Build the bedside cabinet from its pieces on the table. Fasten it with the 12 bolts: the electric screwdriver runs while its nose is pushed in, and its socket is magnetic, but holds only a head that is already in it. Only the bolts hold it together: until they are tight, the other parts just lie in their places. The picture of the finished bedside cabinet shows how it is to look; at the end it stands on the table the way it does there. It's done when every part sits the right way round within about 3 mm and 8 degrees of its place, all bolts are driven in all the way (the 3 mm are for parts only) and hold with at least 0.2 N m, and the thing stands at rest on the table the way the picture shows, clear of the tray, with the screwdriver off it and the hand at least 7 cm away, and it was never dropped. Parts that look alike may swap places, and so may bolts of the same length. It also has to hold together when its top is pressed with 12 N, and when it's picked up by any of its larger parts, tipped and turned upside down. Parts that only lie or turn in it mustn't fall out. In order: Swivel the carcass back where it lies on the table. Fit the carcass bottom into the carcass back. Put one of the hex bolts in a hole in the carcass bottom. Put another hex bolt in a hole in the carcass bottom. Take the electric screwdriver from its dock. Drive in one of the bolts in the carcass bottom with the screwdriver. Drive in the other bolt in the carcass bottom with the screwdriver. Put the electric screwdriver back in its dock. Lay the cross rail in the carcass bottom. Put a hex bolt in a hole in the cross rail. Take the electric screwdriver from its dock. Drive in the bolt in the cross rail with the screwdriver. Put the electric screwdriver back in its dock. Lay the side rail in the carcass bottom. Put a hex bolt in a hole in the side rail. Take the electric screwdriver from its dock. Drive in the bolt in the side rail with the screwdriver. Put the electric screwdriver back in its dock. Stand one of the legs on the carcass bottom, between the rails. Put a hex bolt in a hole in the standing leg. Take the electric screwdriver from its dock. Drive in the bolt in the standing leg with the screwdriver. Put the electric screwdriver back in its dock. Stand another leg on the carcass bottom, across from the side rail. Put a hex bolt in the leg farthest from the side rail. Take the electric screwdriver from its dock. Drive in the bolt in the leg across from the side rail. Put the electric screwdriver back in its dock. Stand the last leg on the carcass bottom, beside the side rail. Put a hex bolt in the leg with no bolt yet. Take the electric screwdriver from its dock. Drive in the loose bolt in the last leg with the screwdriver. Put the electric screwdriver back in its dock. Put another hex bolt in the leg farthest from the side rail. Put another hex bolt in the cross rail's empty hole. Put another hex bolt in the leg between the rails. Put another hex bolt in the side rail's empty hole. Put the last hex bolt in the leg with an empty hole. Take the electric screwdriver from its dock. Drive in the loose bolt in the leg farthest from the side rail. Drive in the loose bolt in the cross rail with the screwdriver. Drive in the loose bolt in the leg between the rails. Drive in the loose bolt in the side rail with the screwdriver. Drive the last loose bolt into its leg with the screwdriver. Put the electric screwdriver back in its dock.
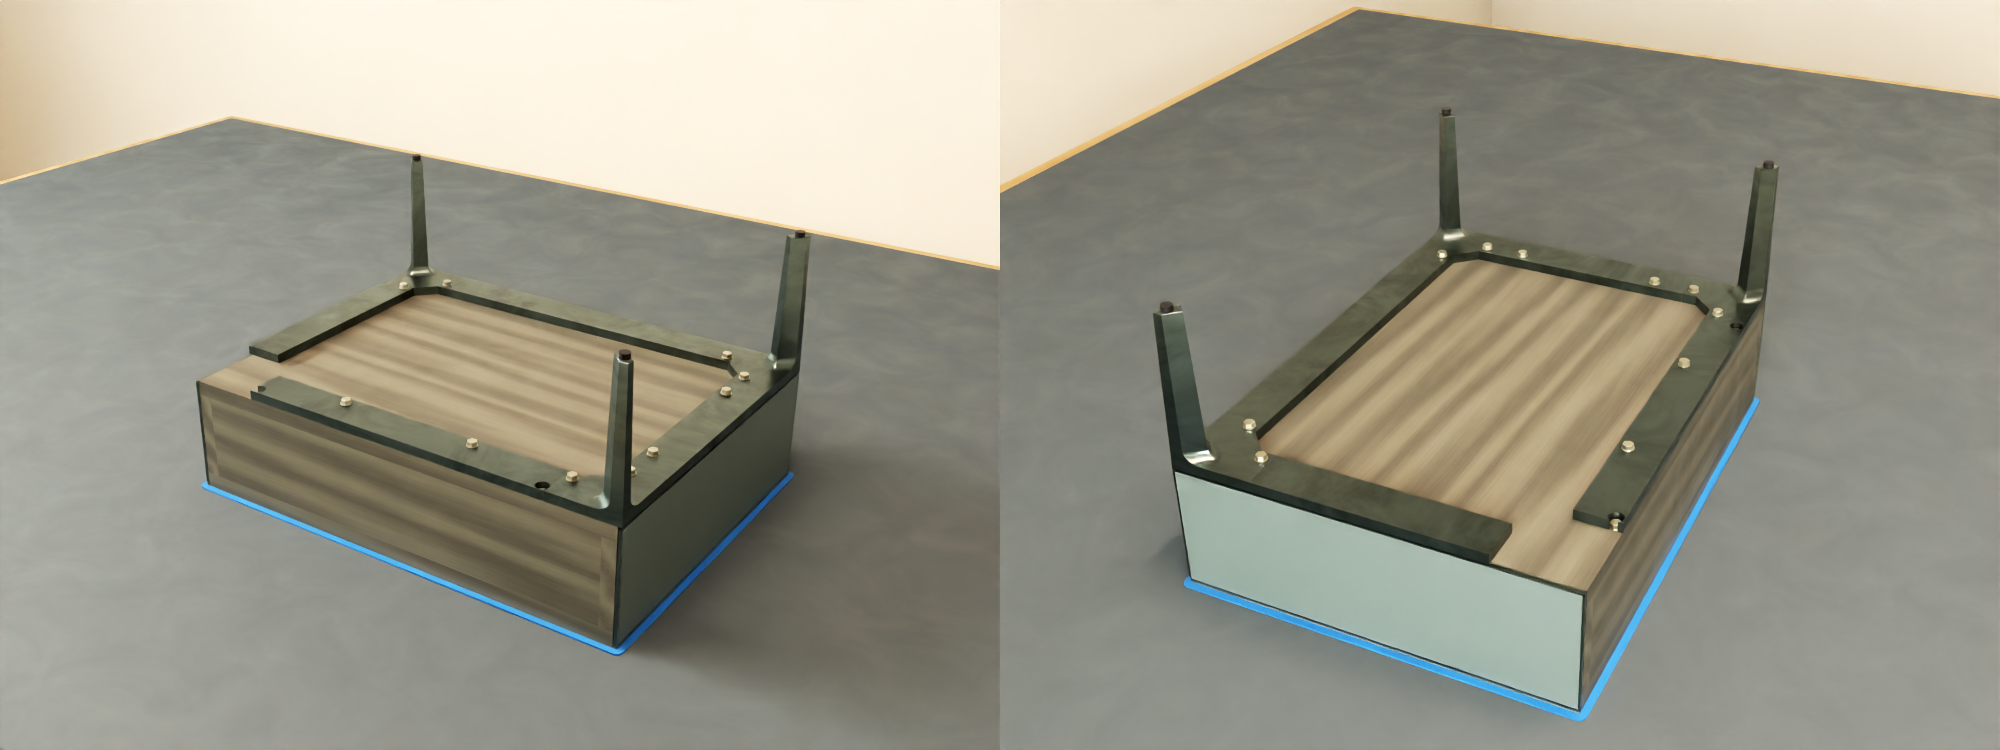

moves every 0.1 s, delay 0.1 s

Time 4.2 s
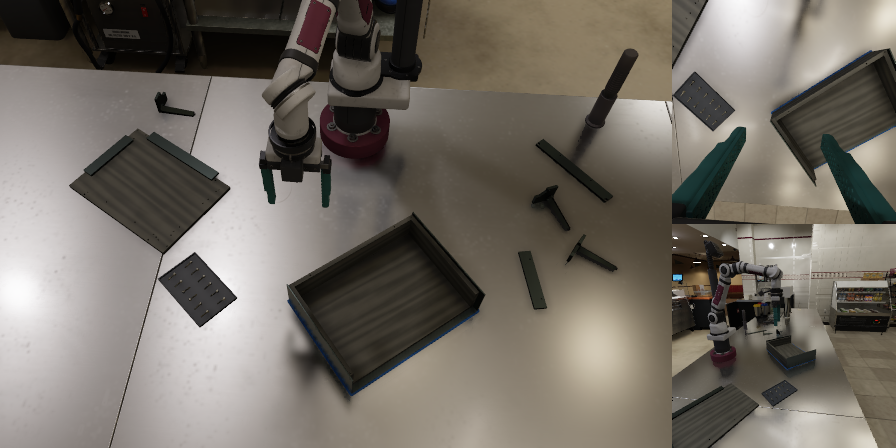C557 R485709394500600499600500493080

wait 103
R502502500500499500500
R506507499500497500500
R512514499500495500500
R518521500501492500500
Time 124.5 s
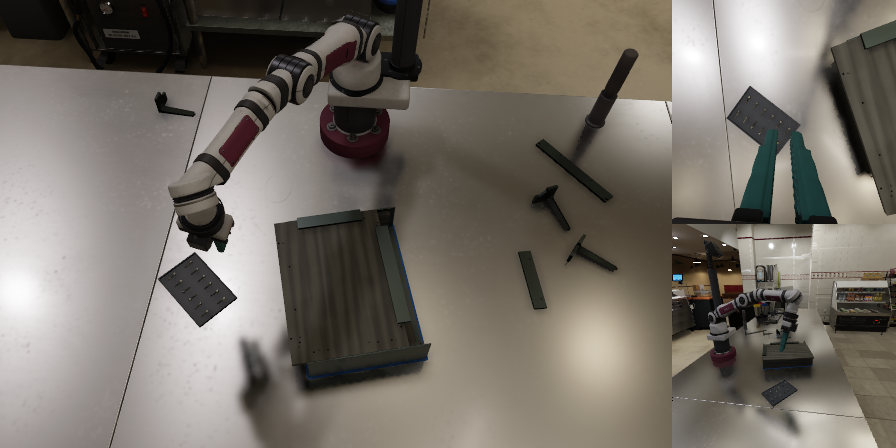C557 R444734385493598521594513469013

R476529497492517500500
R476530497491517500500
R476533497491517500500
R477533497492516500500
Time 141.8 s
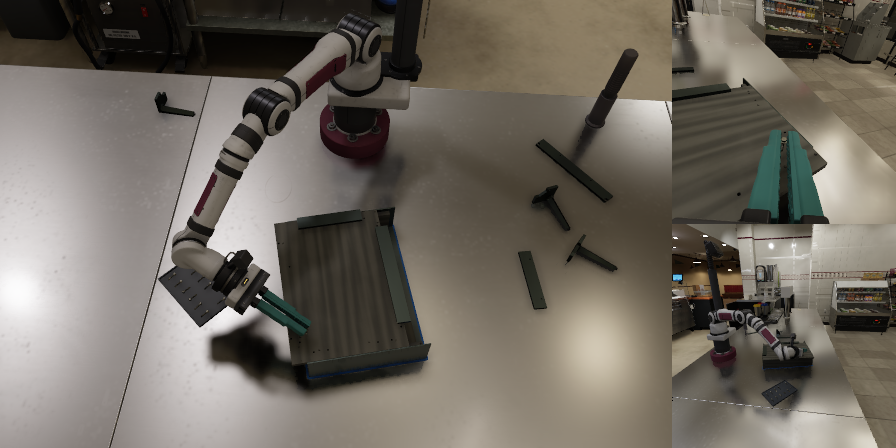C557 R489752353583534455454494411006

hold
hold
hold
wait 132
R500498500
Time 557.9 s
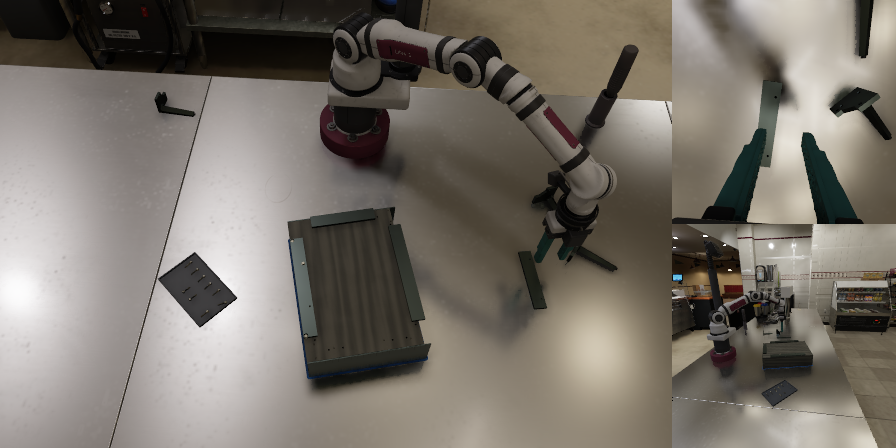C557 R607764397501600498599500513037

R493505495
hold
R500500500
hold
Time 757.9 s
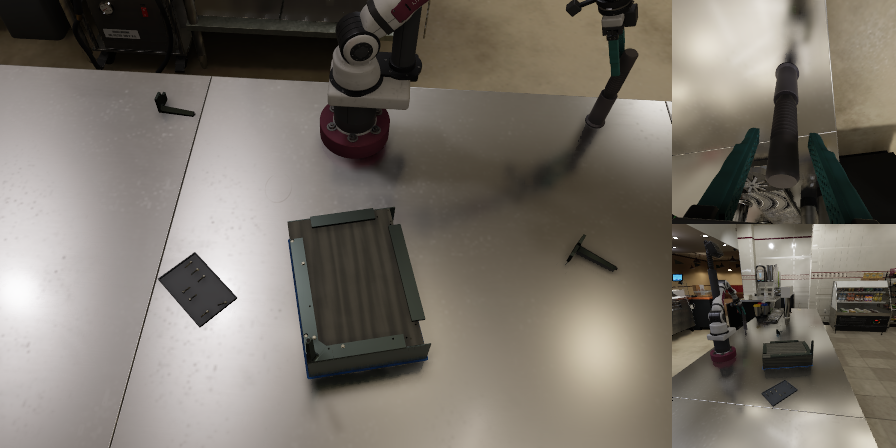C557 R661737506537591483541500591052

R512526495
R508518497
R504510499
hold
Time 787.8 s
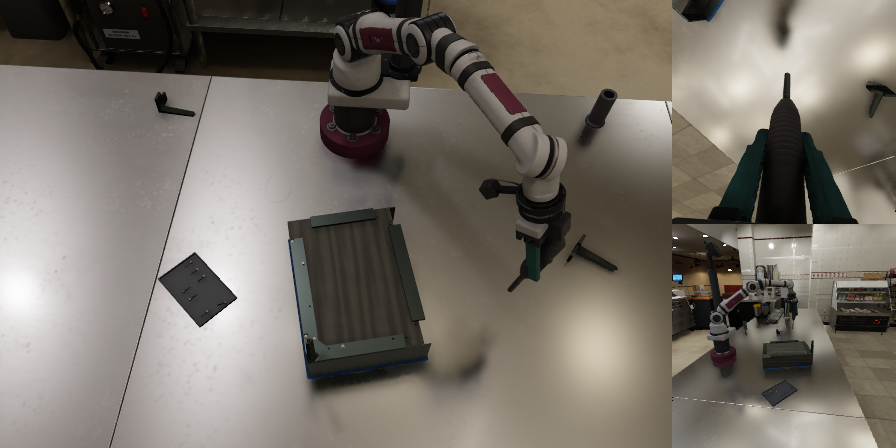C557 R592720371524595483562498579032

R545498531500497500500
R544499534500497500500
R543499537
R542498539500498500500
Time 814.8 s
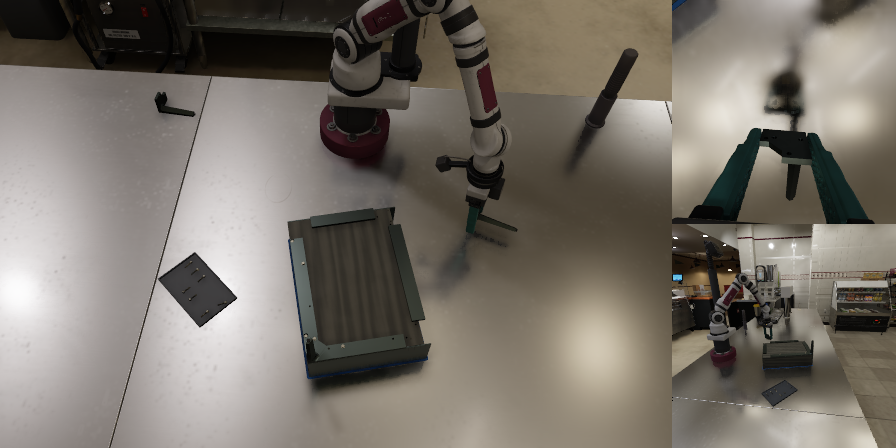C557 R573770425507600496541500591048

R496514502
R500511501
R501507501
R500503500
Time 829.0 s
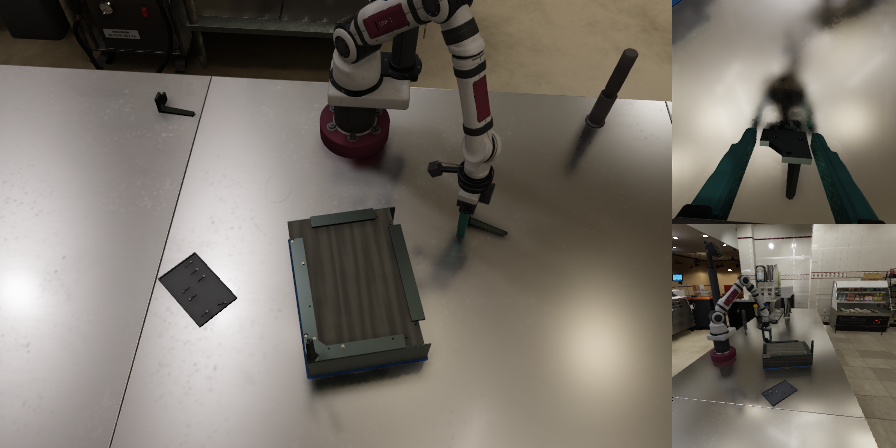C557 R572776426507600497541500591058

R501492500
R500486501
R499482502
R499478502
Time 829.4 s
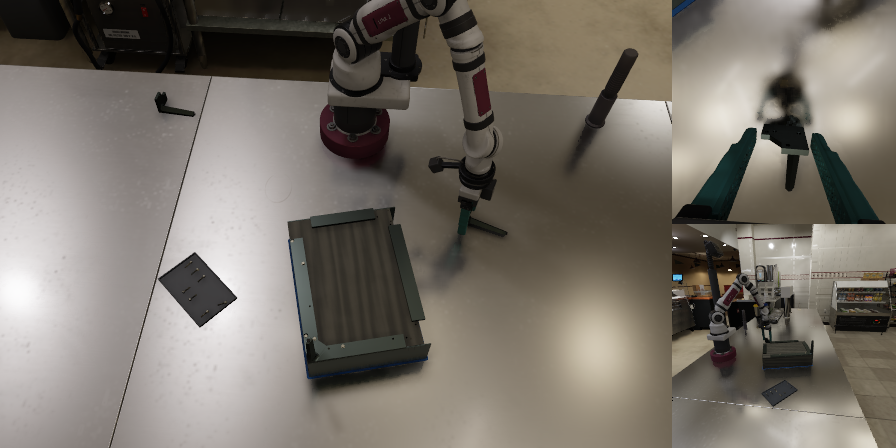C557 R572771427507600497541500591058

R500476501501499501500
R501479499502498503500
R503485496504496506500
R506493493506494509500
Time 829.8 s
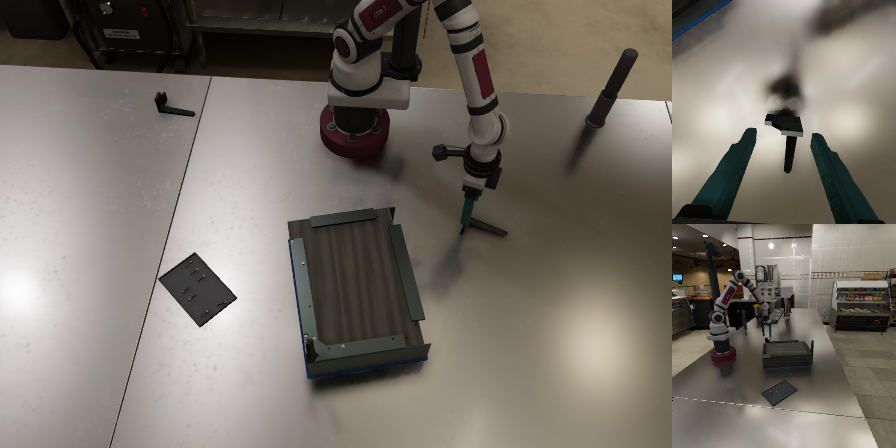C557 R572762426503600499538500592058

R508499491507493512500
R508503489507493514500
R506504487507494515500
R506504487507495517500
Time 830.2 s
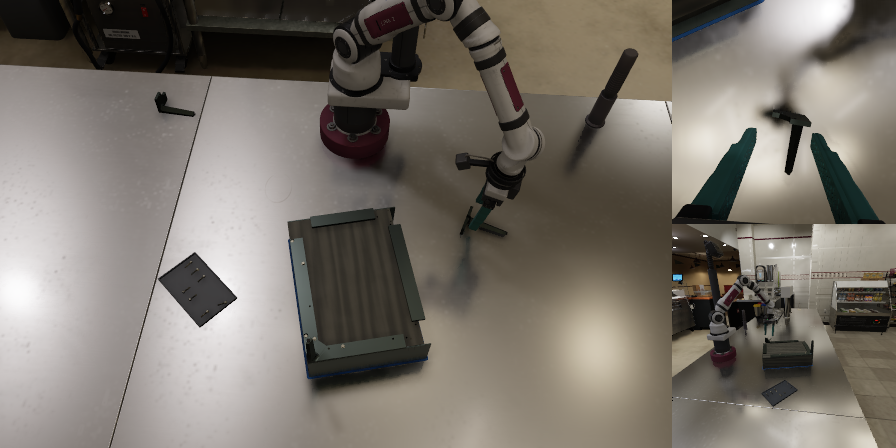C557 R575762422483598509529496596058

R506502488506497518500
R507501491504499518500
R507501494503502517500
R507503498502504516500
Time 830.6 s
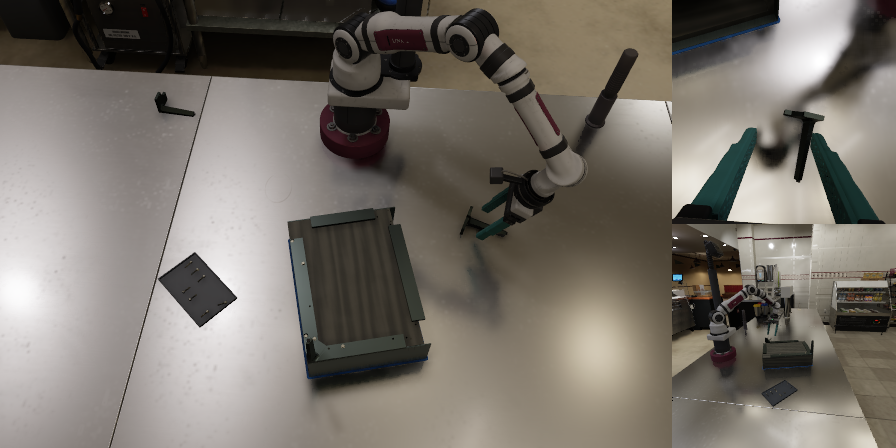C557 R578763418458589516529496596058

R505506501502505514500
R502509503501504510500
R499511505500503506500
R496510504500502503500
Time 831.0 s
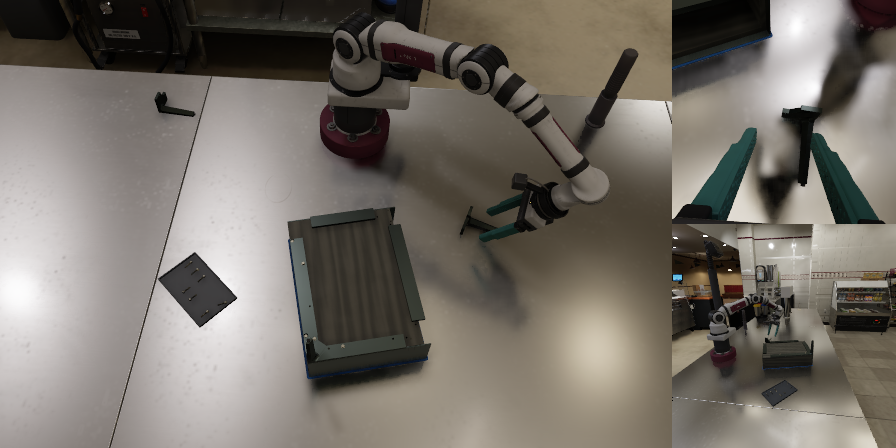C557 R579765419447582520535500594058

R496507502
R498503501
hold
hold
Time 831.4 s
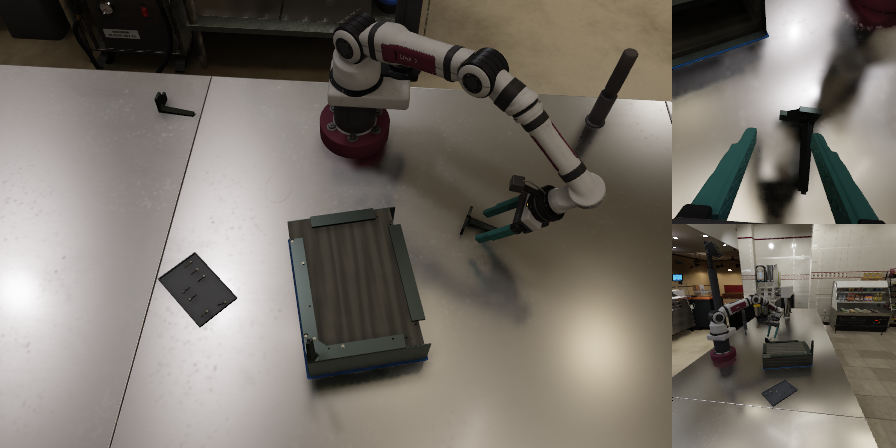C557 R578768420445581521536500593058

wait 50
R500500505500502500500
R501501513500504500500
R501500514500505500500
hold
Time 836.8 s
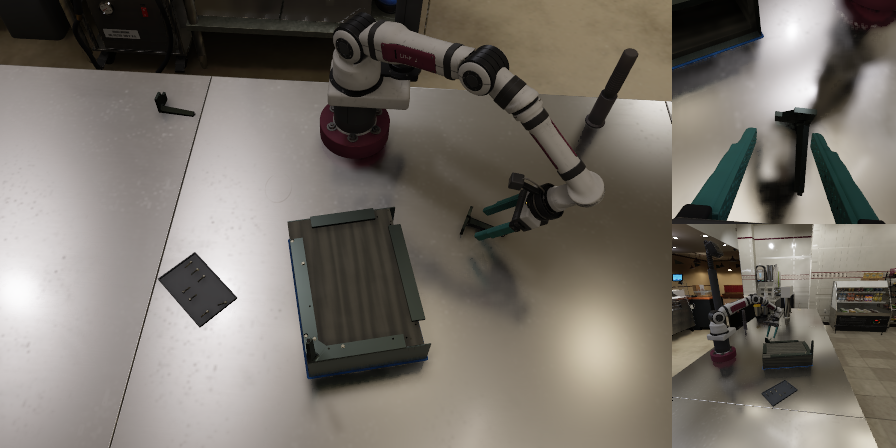C557 R578768423446581523539500592058

R500500502
hold
hold
hold
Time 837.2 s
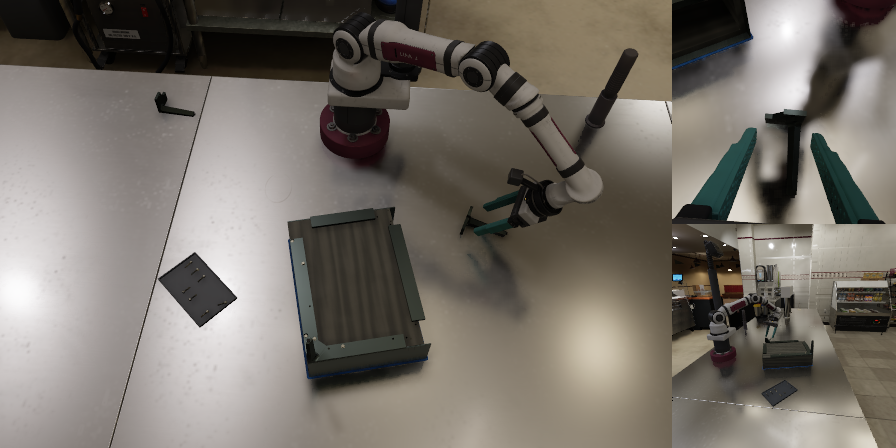C557 R578768424447581524541500591058

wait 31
R499501501
R497505501
R493511502
R489517504
R488519506
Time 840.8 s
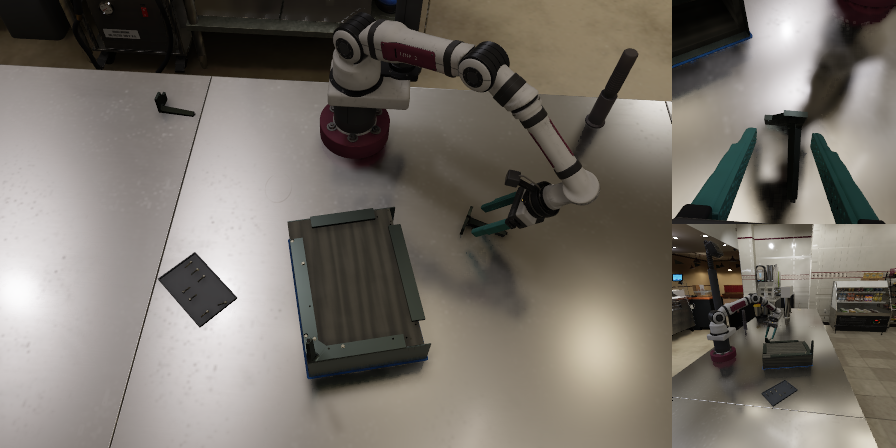C557 R577770424447581524541500591058

R491514504
R494508502
hold
hold
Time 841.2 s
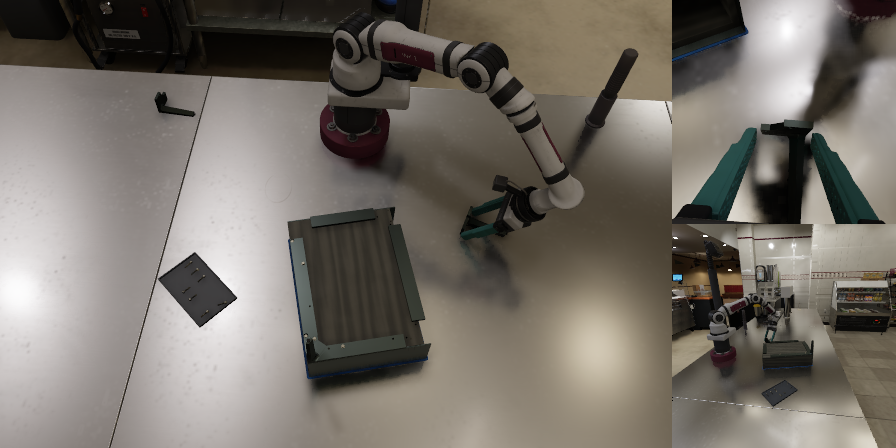C557 R573776426447581524541500591058

hold
R500500500500500501460
R500501500500500501460
R500501500500500500460
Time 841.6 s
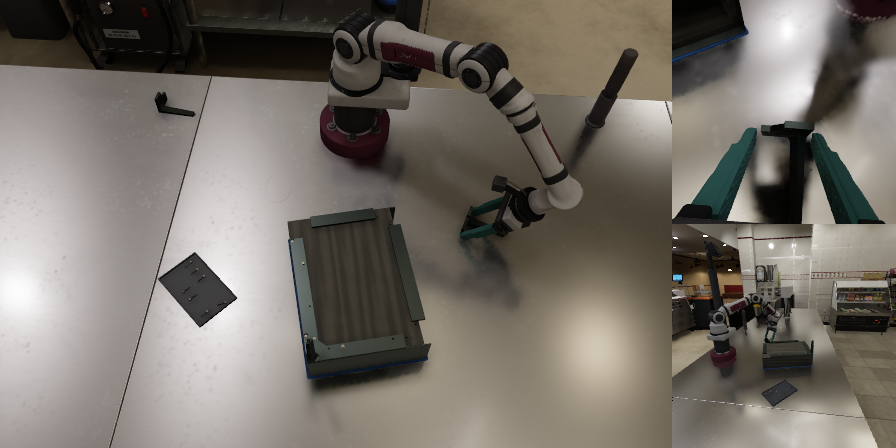C557 R573777426446581524541500591052

R500500500500500500460
R500500500500500500490
R500500500500500500490
R500500500500500500490
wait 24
R500497500
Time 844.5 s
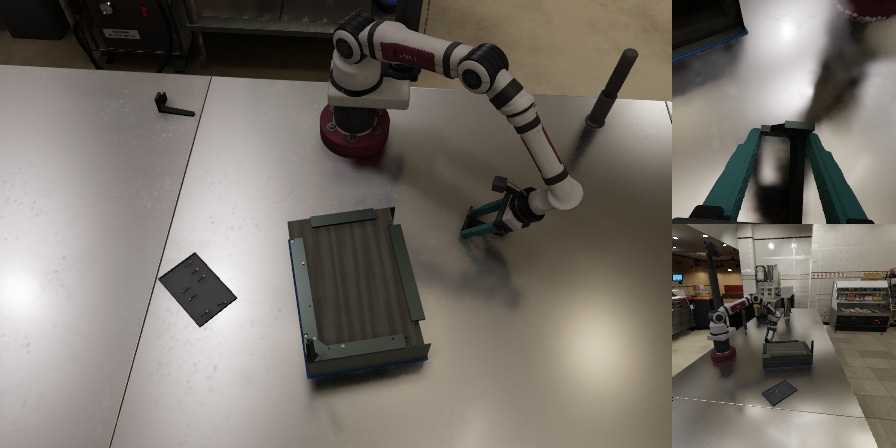C557 R573777426446581524541500591047

R500493500
R500488500
R500483500
R499479500501500498500
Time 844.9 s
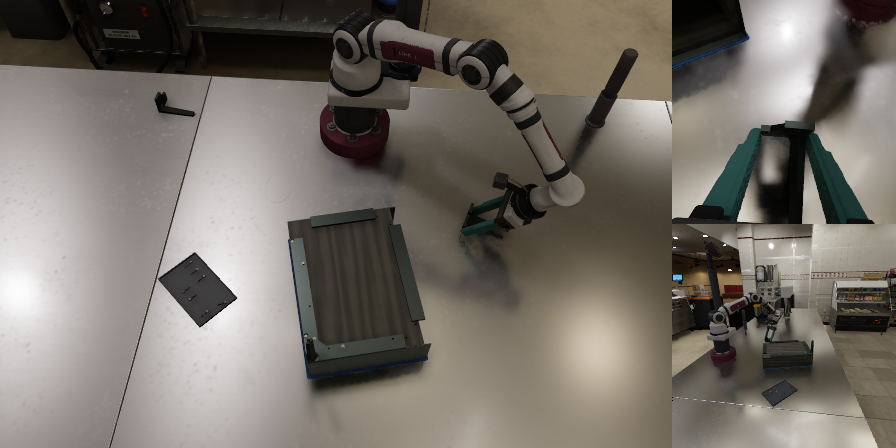C557 R573773426446581524541500591047

R497477499504500497500
R495478497507501494500
R494481495509502492500
R493484493511502489500
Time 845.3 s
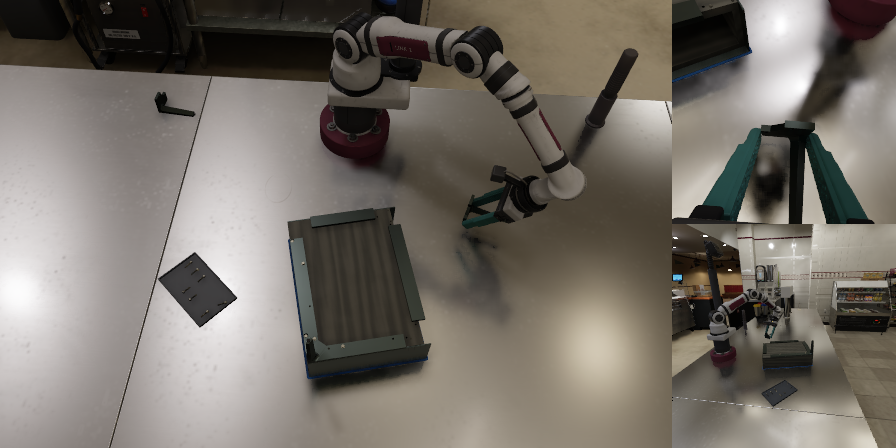C557 R571763425454583531541489590047

R492486491511502487500
R492488490511503485500
R492490490510503484500
R492491489508503483500
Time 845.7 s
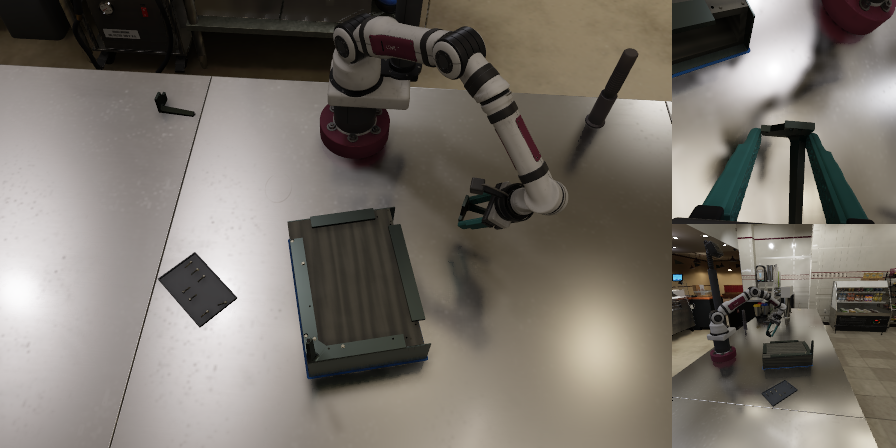C557 R568758422471585544540469586047

R491492488507502483500
R491494486505502483500
R491495484504503482500
R491495483502503482500
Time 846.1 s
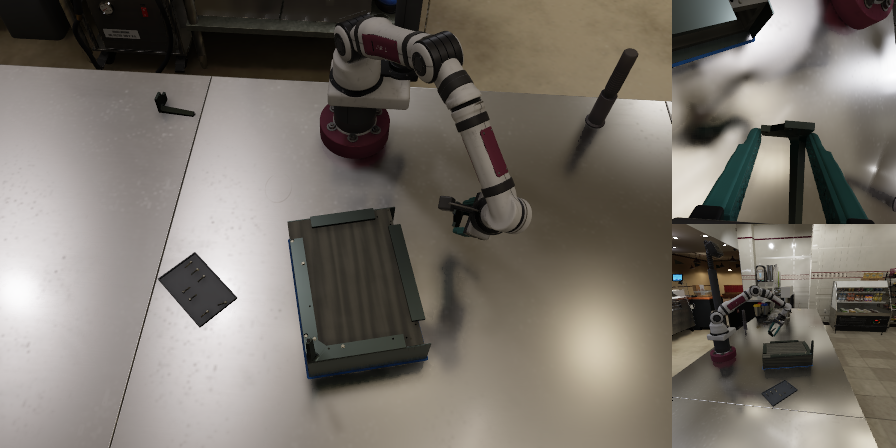C557 R565755416494585553533452581047

R491494483500503481500
R490494481499504481500
R489494479497504482500
R488494478496504482500
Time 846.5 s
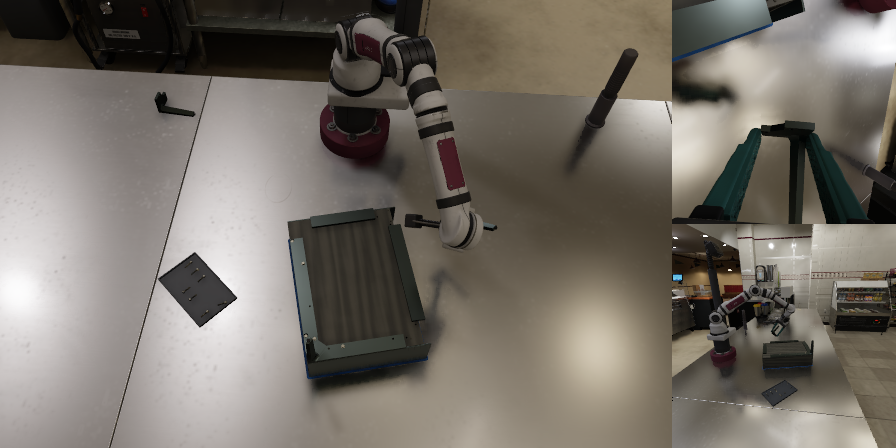C557 R560753407523582552521443580047

R487493476494504483500
R486493475493504483500
R485493475492505484500
R482494475490505484500
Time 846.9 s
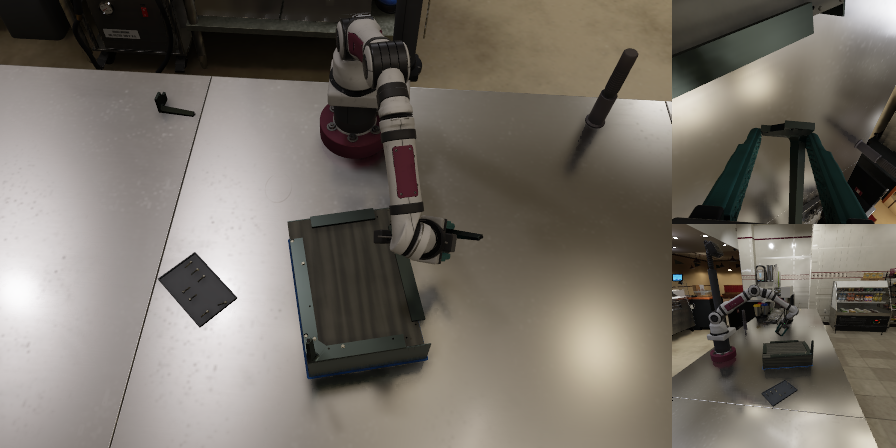C557 R554750397546578543512447584047

R480495475489505485500
R478495475488506486500
R476496474487506488500
R474497472486507489500
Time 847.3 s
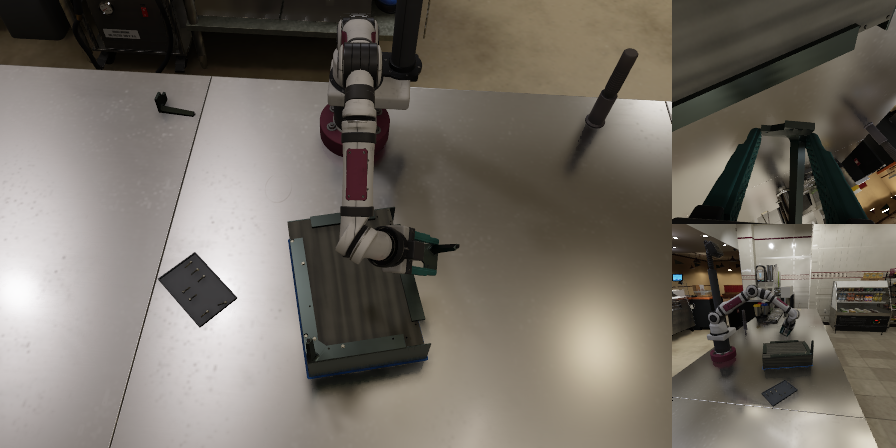C557 R547748388563573528509458590047

R472499471486507490500
R470500473485507491500
R467500476484507492500
R465501478484508493500
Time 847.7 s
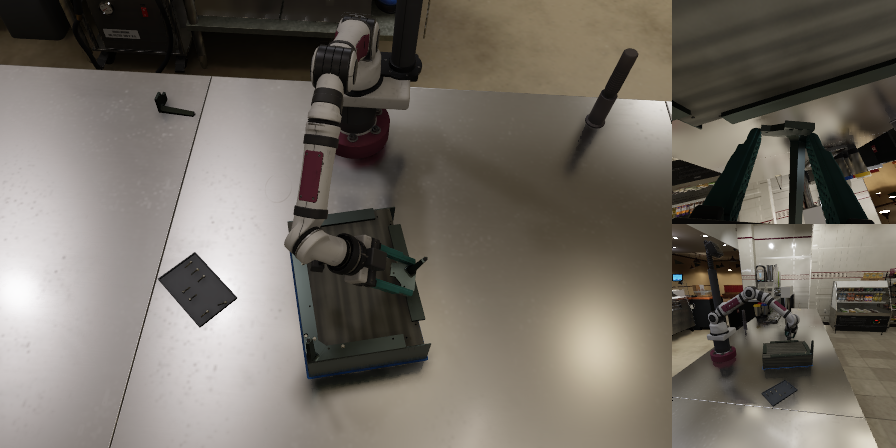C557 R535747376575566507513476596047

R465503478484508494500
R468508482486507496500
R473512487489506497500
R482515492493504499500
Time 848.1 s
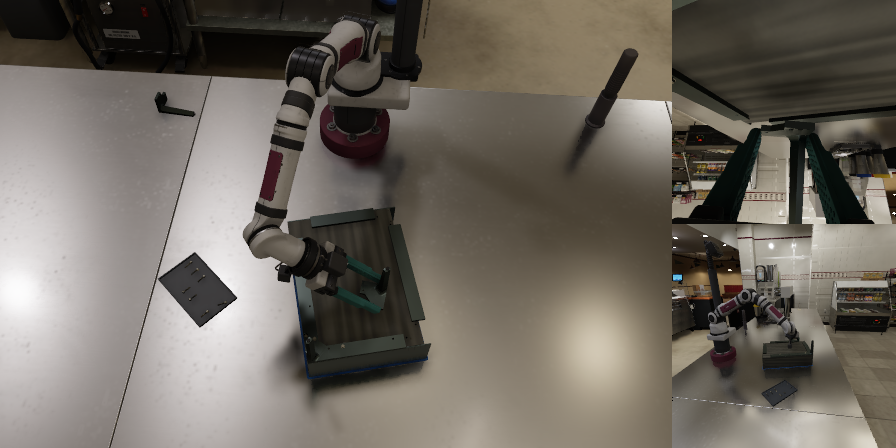C557 R519750368580558484522497597047

R491517496496502500500
R498516498498501500500
R499513500
R500508500
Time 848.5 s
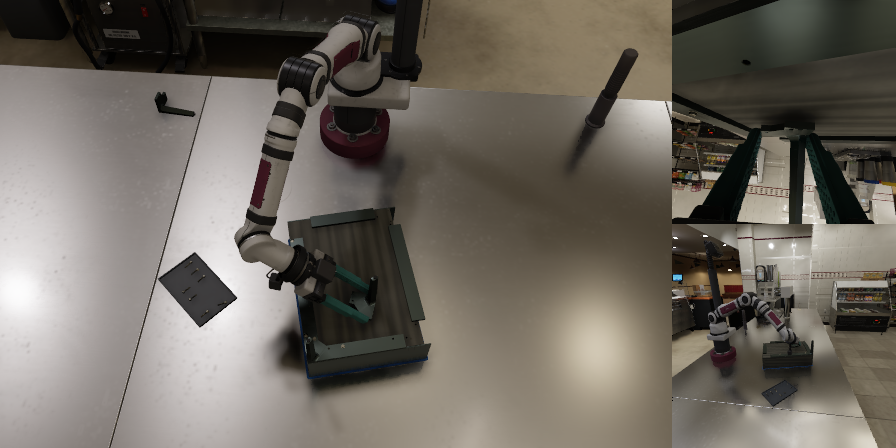C557 R517756366580557480524500597047

R500505500
hold
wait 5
R500501500500500500514
R500500501500500500511
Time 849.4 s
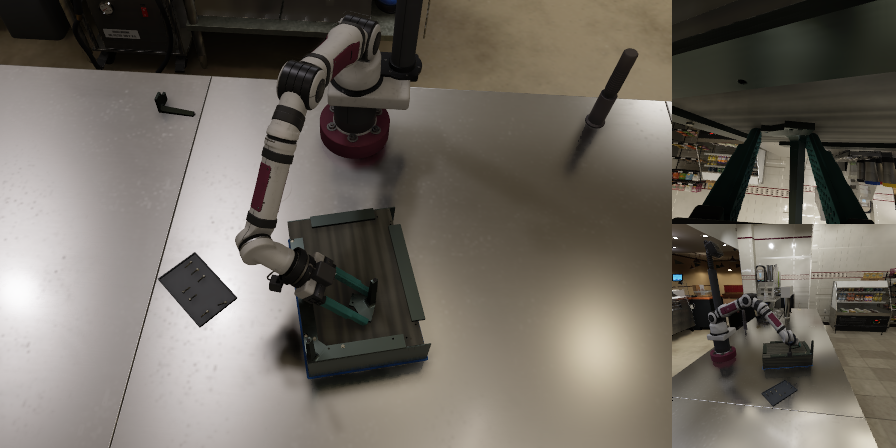C557 R517757366579557480524500597047

hold
hold
hold
hold
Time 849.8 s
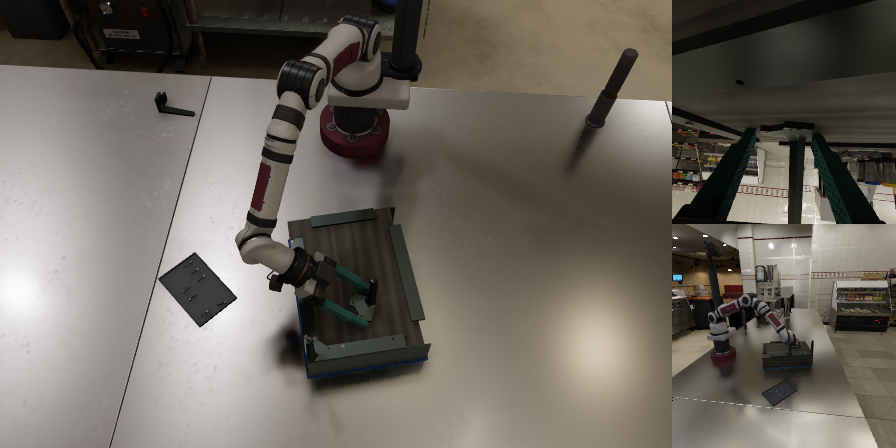C557 R517757367579557480524500597058

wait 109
R498499500
R496497501
R493493501
R490489501
R488484503500499500500
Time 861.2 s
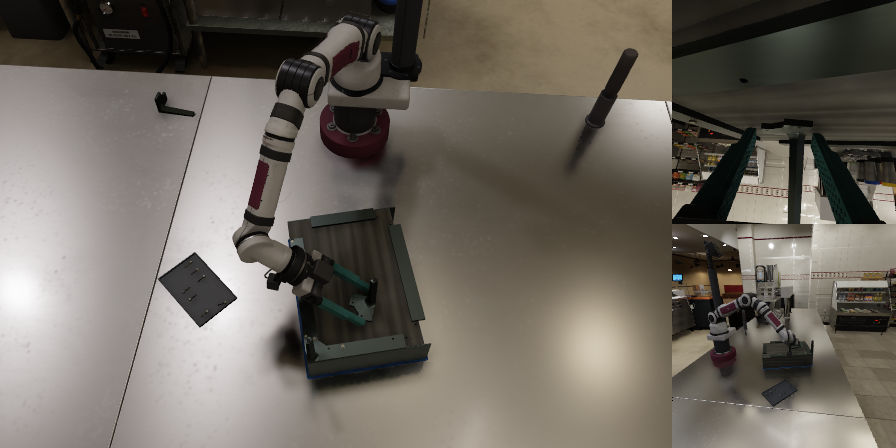C557 R515756367579557480524500597058

R487479505500498501500
R491475506499495503500
R497474506499492505500
R504473505499489508500
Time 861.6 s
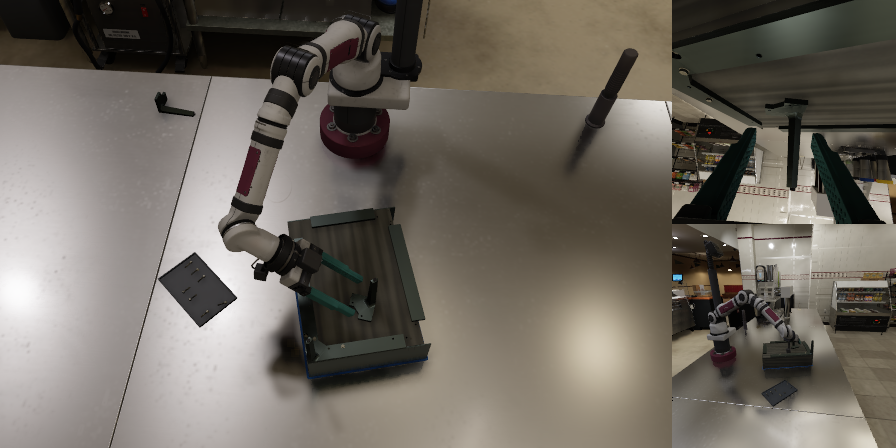C557 R510748369579559482521501598058

R507473505499486510466
R508475504499485511500
R509478503498485511500
R508481503498485511500
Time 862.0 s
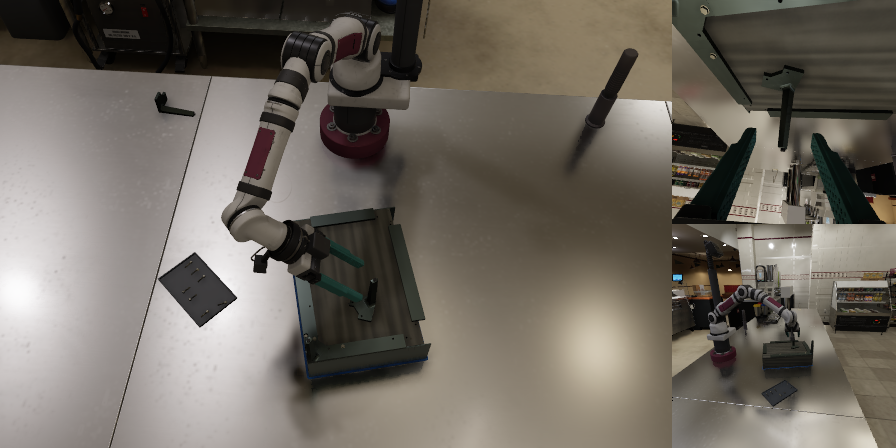C557 R513737371572569494503505600057

R506485502498485512500
R504487501498486513500
R503488500498487513500
R503490499497487513500
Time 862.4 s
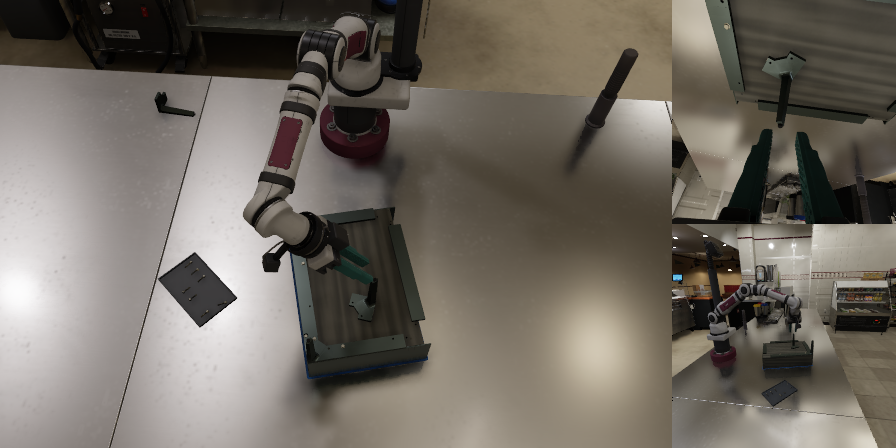C557 R515729372556582507478506597024

R502491497497487514500
R501493496497488515500
R499497496496489515500
R499502496496490514500
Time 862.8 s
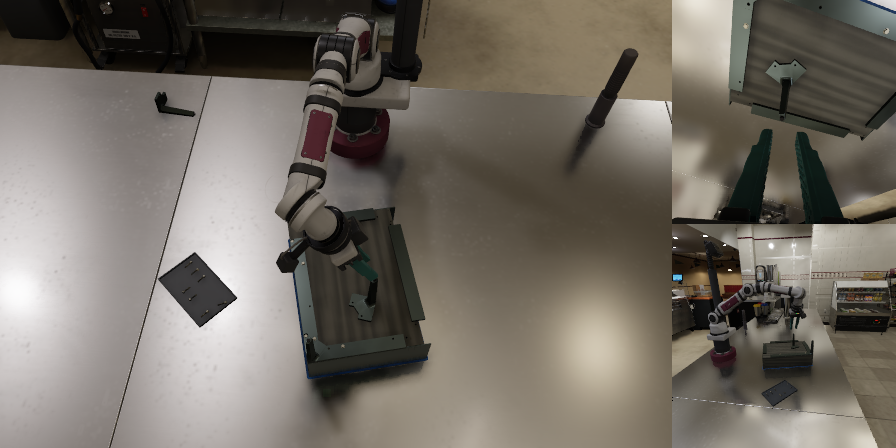C557 R516726371536593512460504592024

R500507495496492513500
R500512496497494511500
R500515498497496508500
R501514500498497504500
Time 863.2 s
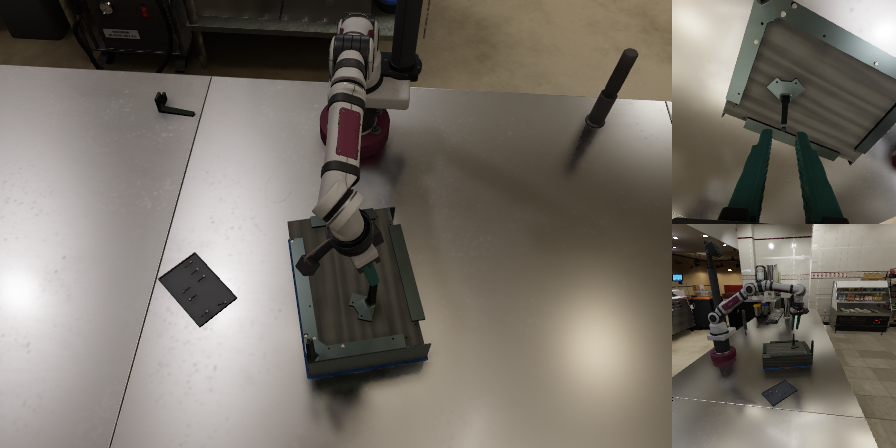C557 R516729369518598510450501587024

R502511501499499502500
R501507501
R500503501
hold
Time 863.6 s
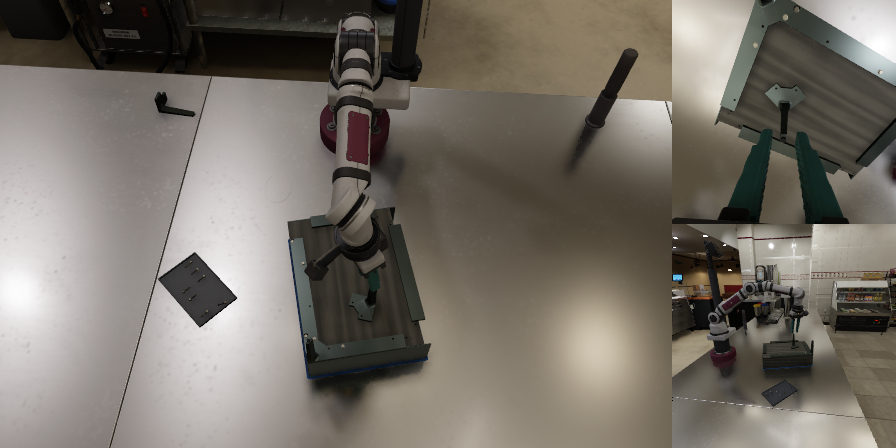C557 R516733369515598509449500586024

R500500500
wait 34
R500504500
R501509501
R502519502
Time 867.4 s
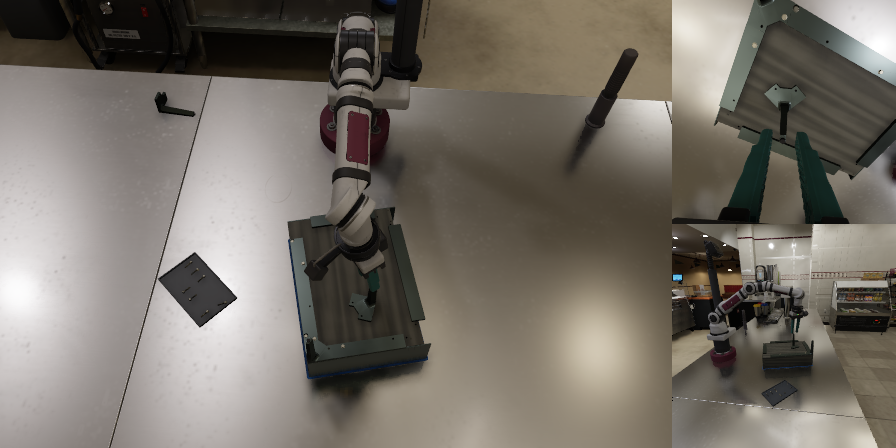C557 R516735369515598509449500586024

R504528503500499500500
R504531503
R504528503
R503520502
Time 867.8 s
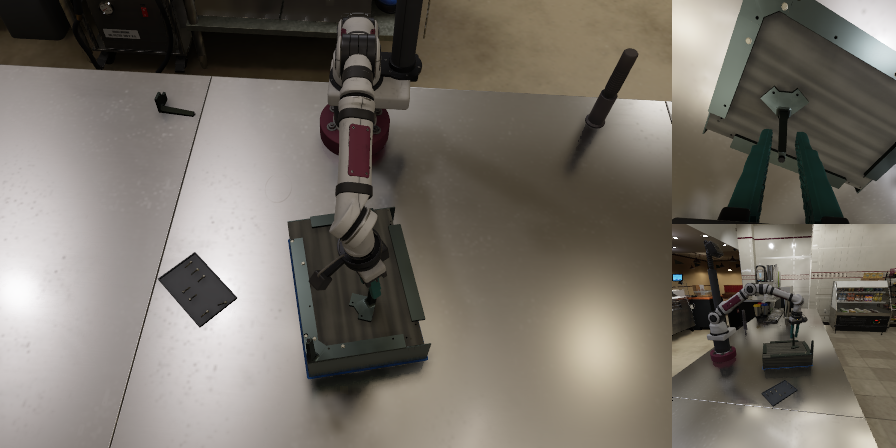C557 R517746371515598509448500585024

R502512501
R502505500
R501502500
hold
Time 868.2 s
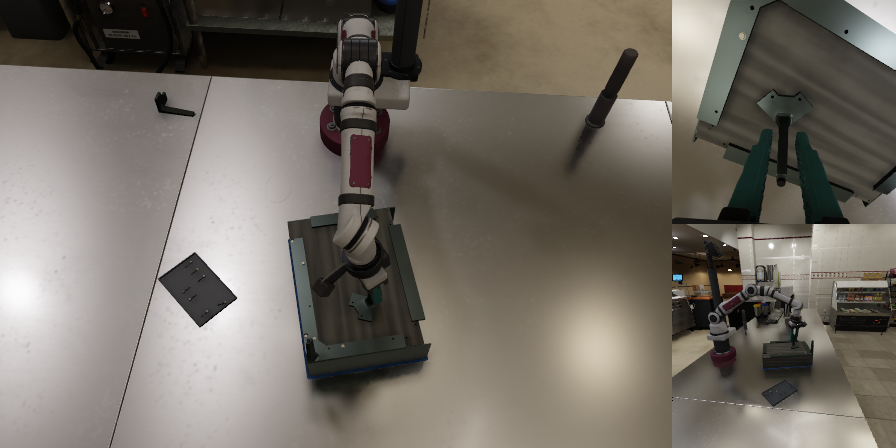C557 R518750371515598509448500585024

hold
R500500500500500500476
hold
hold
hold
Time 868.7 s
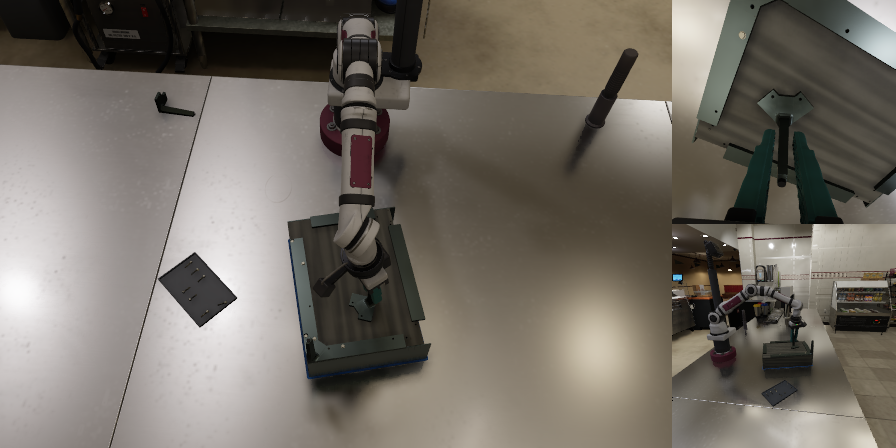C557 R518750371515598509448500585012

hold
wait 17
R500498500
R500494500
R499489500
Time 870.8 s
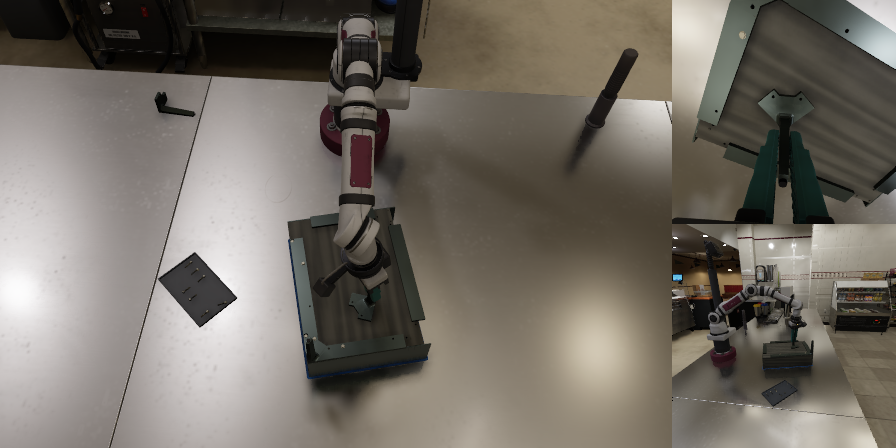C557 R518750371515598509448500585011

R499483500
R501480504500498500500
R505479512500496500500
R510483523501493500500
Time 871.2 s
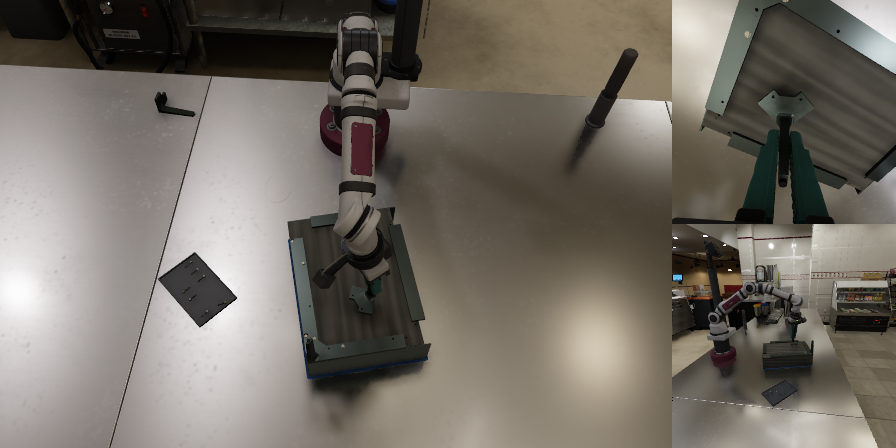C557 R519742373515598509446501584011

R513488533501491500500
R514493543501489500500
R516496551501488500500
R517498554502488500500
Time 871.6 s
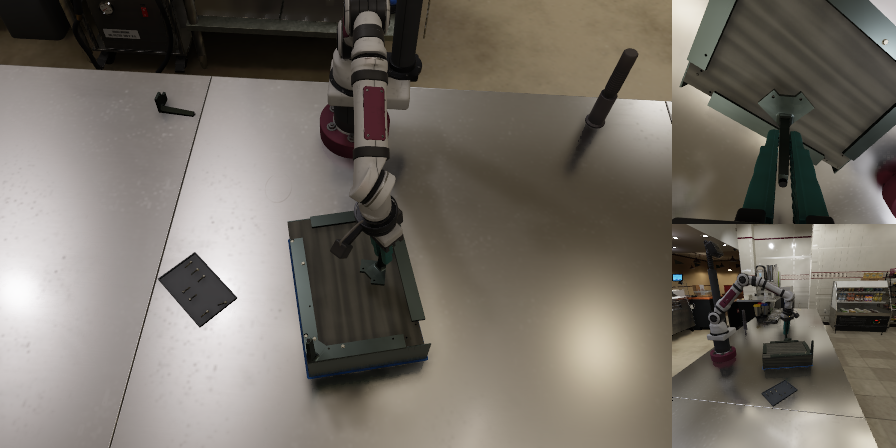C557 R525738390513599510434501575011

R515500554502488500500
R511502554502489500500
R509505555502490500500
R506509549501491500500
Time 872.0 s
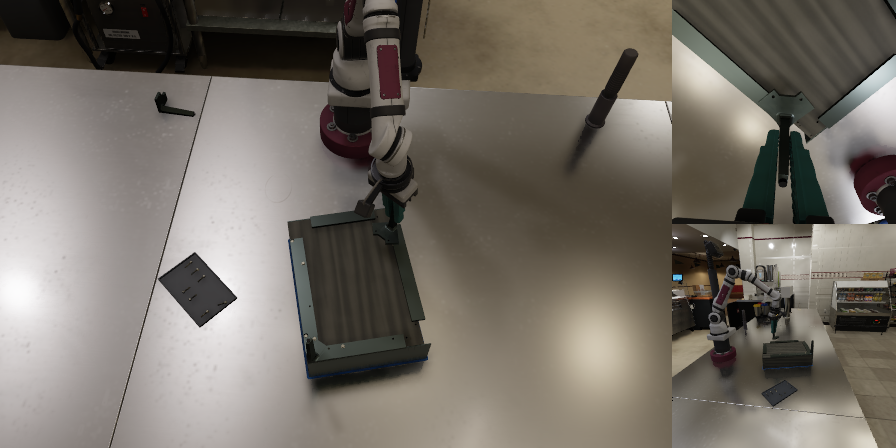C557 R530739412511599513423500564011

R504512540501493499500
R502514528501495499500
R501515516
R501514508501499500500
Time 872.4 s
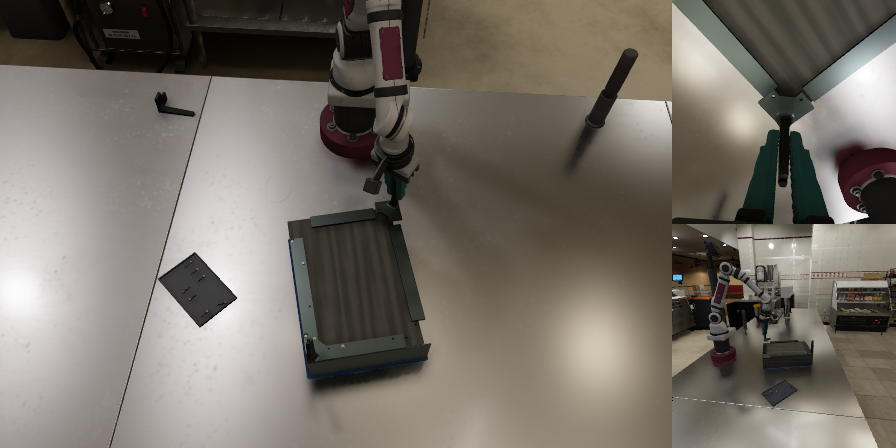C557 R531745424511598514419501558011

R500510503
R499505500
hold
R500500500
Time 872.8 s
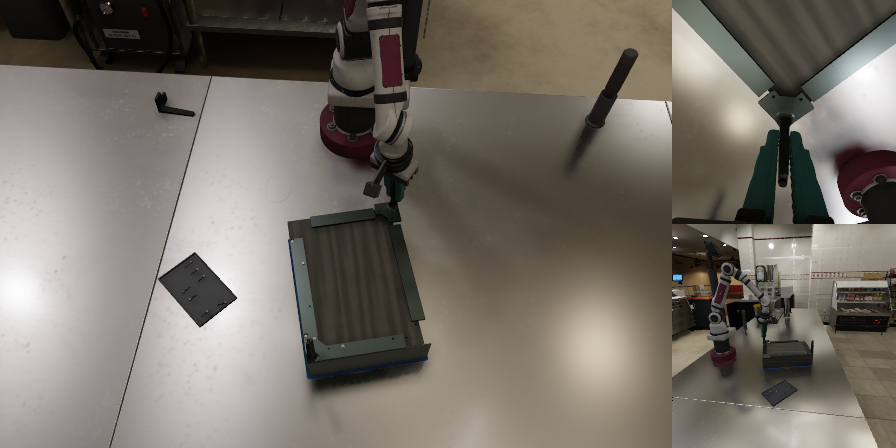C557 R531748425511598515419500558011

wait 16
R500501500
R500502499
R500503500
R500503500
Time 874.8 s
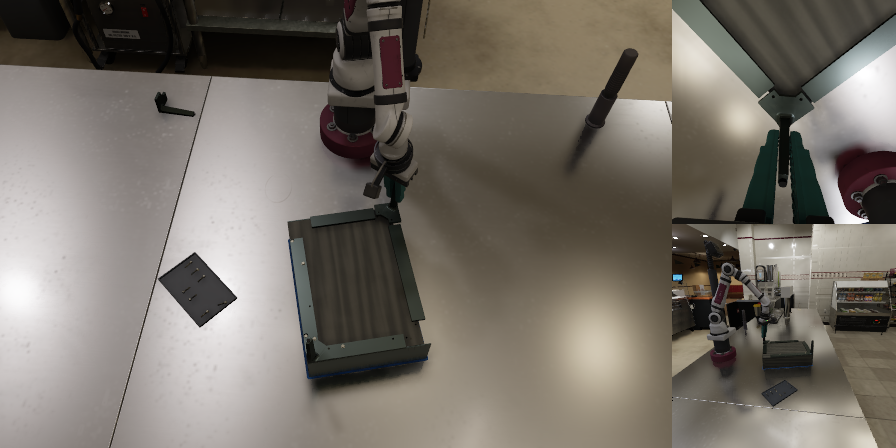C557 R531748425511598515419500558011

R500503500
R500502499
R499502498
hold
